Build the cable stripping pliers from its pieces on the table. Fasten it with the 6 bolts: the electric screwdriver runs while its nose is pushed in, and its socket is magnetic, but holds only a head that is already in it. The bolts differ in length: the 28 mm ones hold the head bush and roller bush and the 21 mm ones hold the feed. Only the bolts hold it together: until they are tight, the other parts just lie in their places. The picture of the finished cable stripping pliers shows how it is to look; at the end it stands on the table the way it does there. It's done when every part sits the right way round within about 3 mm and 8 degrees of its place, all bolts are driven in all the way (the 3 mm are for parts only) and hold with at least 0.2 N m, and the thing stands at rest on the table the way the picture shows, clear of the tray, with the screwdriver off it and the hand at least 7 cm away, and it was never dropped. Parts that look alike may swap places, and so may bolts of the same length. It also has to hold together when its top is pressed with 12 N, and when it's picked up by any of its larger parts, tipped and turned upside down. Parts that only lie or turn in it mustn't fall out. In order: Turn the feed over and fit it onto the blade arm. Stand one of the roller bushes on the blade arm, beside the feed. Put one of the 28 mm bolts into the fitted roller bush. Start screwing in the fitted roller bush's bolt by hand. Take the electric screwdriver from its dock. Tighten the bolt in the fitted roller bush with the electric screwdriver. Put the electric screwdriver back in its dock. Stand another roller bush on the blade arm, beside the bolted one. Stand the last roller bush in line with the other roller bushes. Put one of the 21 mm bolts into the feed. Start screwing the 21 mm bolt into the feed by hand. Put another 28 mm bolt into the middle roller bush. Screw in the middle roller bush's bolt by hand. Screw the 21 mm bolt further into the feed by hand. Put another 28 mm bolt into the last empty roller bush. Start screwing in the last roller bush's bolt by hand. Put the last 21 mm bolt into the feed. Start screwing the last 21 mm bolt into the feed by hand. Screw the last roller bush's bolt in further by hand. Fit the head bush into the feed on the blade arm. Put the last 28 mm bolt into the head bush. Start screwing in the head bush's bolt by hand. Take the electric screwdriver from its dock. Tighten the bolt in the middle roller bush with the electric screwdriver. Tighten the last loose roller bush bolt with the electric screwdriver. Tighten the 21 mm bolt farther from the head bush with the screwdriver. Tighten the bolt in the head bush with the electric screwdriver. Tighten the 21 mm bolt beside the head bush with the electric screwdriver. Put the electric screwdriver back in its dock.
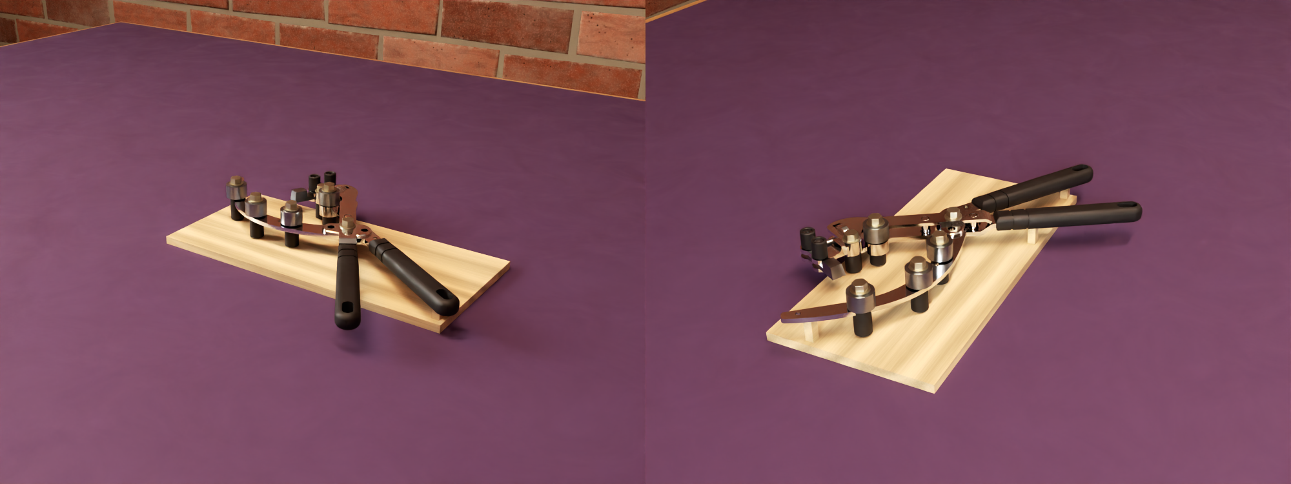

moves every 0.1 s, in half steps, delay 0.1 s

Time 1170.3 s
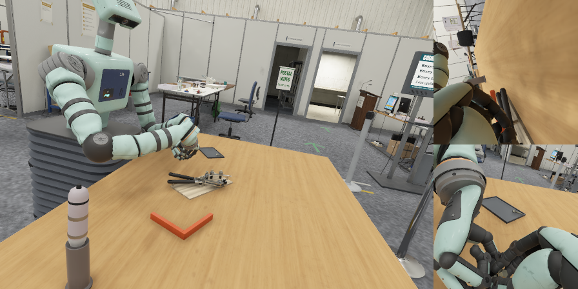C518 R481600495462586534568502573002t513532604i520547605m505546605e424571419 L480604496562565455559499581000t515469590i516453591m506462552e419599581

Ri500499500
hold
Lt500505500i499494500m500500502
Lt500506500m500501505
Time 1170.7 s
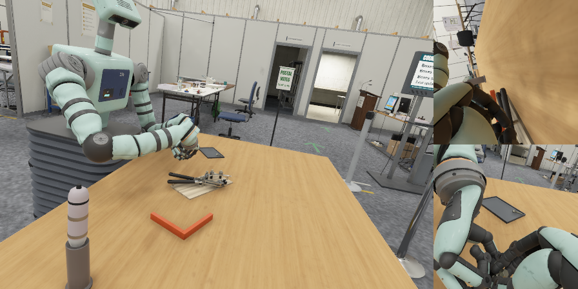C518 R481600495462586534568502573002t513532604i520546605m505546605e424571419 L480604496562565455559499581000t515469590i516453591m506462552e419599581

Rt500501500i500499500 Lt499505500i499495500m500501507
Lm500501506
Rm500499500 Lm499500505
Rt500501500
